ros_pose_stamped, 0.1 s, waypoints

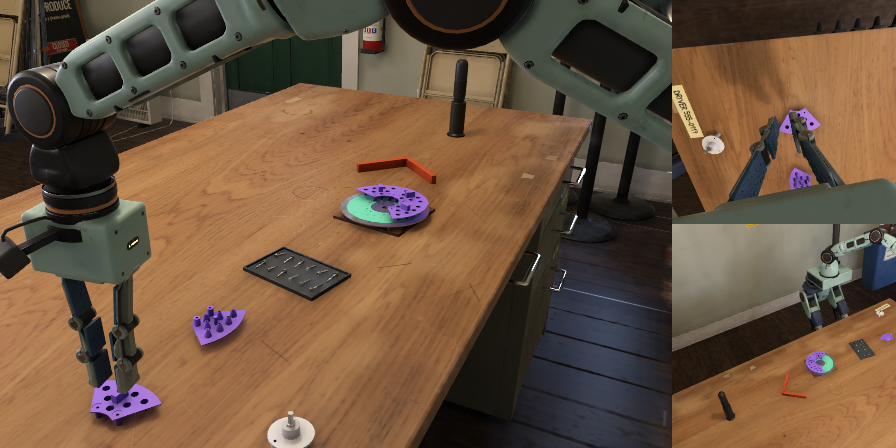R 639 182 89, 0 0 -100, 98 17 0, 21. Base. Camera 188 562 509, 41 -81 -42, -89 -45 1
pose: {position: {x: 0.6386, y: 0.1824, z: 0.0886}, orientation: {x: -0.642, y: -0.766, z: 0.002, w: 0.000}}
gripper: {position: 0.0208}
base: {forward: 0.0000, left: 0.0000, turn_left: 0.000}

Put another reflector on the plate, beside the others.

pose: {position: {x: 0.6643, y: 0.1642, z: 0.0822}, orientation: {x: -0.705, y: -0.709, z: 0.001, w: -0.001}}
base: {forward: 0.0000, left: -0.0001, turn_left: 0.000}
